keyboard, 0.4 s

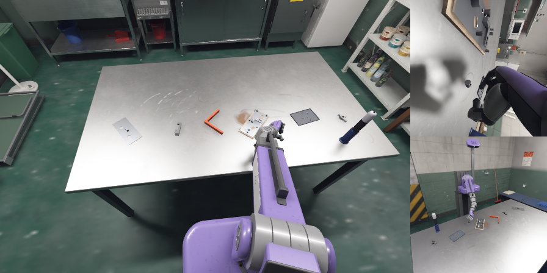R 420 857 614, 80 60 -3, 0 5 100, 10, tips 17 27 104, 18 68 106, 6 36 86, -9 31 78, -18 32 70. Base. Head -6 55. Camera 894, 0 82 57, 100 0 0

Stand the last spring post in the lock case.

> a29 f3 w8 i2 q7 l5 x1
